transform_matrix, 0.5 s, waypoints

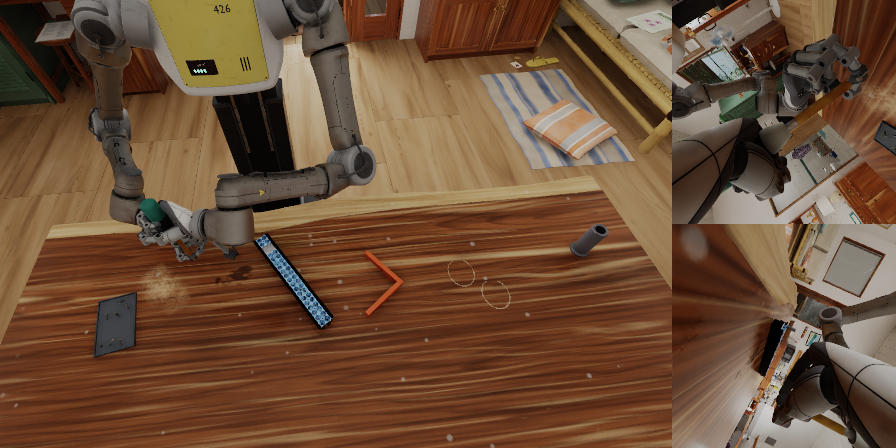R 484 -134 87, 91 34 -22, -34 94 3, 0, tips 19 46 123, 20 57 123, 7 47 72, -11 45 64. L 512 -201 234, 38 -92 -10, 92 38 8, 0, tips 22 -63 116, 21 -40 74, 6 -39 74, -10 -35 68. Base. Camera 954 203 869, -56 4 -83, 11 99 -2
right matrix: -0.217 -0.342 0.914 0.484 -0.052 0.939 0.339 -0.134 -0.975 0.026 -0.222 0.087; gripper: 0.000; thumb: 0.019 0.046 0.123; index: 0.020 0.057 0.123; middle: 0.007 0.047 0.072; ring: -0.011 0.045 0.064
left matrix: 0.035 0.922 0.385 0.512 0.121 0.378 -0.918 -0.201 -0.992 0.079 -0.098 0.234; gripper: 0.000; thumb: 0.022 -0.063 0.116; index: 0.021 -0.040 0.074; middle: 0.006 -0.039 0.074; ring: -0.010 -0.035 0.068
base: 0.000 0.000 0.000

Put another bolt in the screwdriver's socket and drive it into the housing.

right thumb: 0.021 0.049 0.121; index: 0.021 0.052 0.121; ring: -0.010 0.044 0.065
left matrix: 0.033 0.923 0.384 0.512 0.127 0.378 -0.917 -0.201 -0.991 0.079 -0.104 0.234; thumb: 0.024 -0.071 0.111; index: 0.022 -0.047 0.060; middle: 0.007 -0.050 0.064; ring: -0.011 -0.044 0.058
